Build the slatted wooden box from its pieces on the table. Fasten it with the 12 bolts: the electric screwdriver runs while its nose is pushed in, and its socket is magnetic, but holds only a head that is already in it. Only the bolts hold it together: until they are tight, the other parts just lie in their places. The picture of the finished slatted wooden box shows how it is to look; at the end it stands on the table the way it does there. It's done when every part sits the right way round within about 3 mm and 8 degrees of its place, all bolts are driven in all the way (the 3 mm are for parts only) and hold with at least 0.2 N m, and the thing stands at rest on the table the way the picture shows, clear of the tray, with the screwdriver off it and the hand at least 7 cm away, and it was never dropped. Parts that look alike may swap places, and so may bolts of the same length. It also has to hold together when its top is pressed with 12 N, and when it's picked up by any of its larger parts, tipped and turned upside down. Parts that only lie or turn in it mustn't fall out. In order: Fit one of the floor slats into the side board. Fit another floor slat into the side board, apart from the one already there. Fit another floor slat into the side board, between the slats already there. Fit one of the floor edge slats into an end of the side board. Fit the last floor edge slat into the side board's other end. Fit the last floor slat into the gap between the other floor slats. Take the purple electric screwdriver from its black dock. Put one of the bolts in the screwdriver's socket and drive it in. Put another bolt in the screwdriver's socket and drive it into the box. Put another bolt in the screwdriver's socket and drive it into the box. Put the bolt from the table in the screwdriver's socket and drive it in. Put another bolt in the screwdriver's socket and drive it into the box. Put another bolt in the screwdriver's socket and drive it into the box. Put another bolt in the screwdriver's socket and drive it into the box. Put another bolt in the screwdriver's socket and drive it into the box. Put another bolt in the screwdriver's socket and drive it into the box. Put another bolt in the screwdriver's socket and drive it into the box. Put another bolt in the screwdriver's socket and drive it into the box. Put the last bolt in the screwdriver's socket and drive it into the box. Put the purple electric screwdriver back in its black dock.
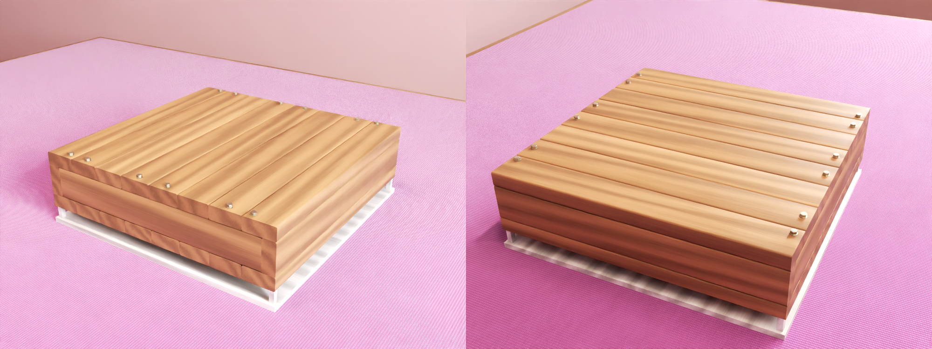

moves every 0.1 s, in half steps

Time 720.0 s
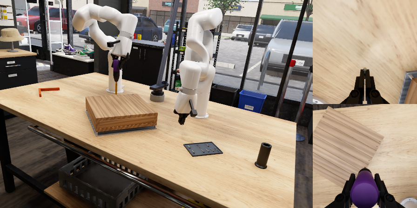C520 R452566569479593469419501558036e386509658 L545618517492599507407495463002e566494595

R498510501 L494480506517442513500
L491482508520440514500
R498512501 L487484510522440513500e493502504
L487486510523440514500
L487486510525442510500
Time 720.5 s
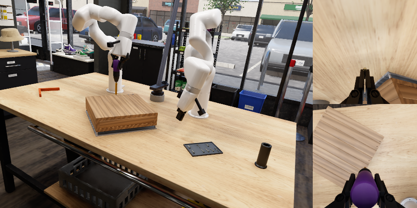C520 R452566569479593469419501558036e385509658 L542614520474595515441497420002e565494597

L490486511528440511500
L488486512530440510500
L487488513531442509500e492498491
L486486511535444507500
L486486508536448506500
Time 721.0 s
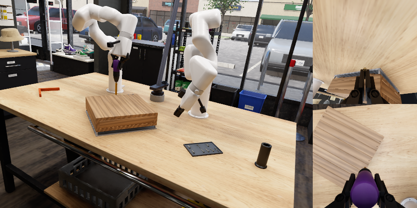C520 R452566569479593469419501558036e385509658 L538610523457587523489520403002e564494595

L487486510538448505500
R498512501 L487486513541446506500
L486486511543448505500
L489486509544452504500
L489484509546452502500e497496476
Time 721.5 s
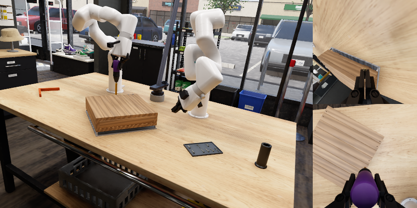C520 R452567568479593469419501558036e385509658 L535606525442576530530554422002e565493590

L486486511548454501500
R498512501 L484488512549456500500
L486486511551458499500
L488486512551460499500
L487486513553460498500
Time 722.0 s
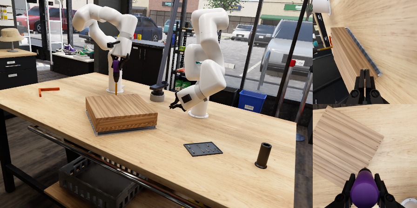C520 R452567568479593469419501558036e386509658 L531603529429561536553579469002e566491583

L485488514555462497500
L484488512556464496500
L484490512557468498500
R498512501 L486490511557470498500
L486488511559472497500
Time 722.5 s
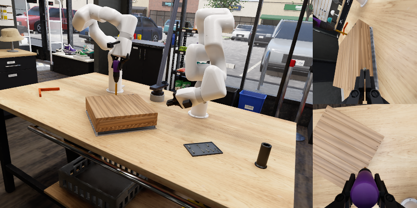C520 R452567568479593469419501558036e386509658 L527600532419544540556578529002e570490575

L487486510560474494500
L486488511561478493500
R499512503 L486490511562480495500
L486488511562482495500
L486488508561482493500
